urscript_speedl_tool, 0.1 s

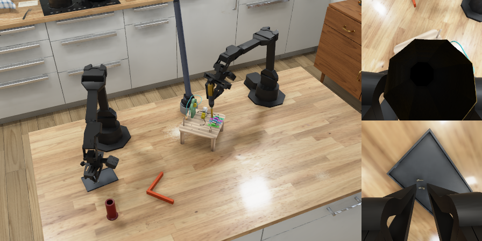R -397 1283 1182, 0 100 0, 16 0 99, 17. L 130 1074 1509, -32 90 -30, -66 1 75, 28. Camera 1310, -1 63 78, 100 1 0

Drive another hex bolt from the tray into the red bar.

speedl(in_tool([-0.006, 0.005, 0.019, 0.05, -0.01, 0.00]), a=5) # right
rq_move(188) # right
speedl(in_tool([0.003, -0.003, 0.005, 0.00, 0.03, 0.01]), a=5) # left
rq_move(168) # left
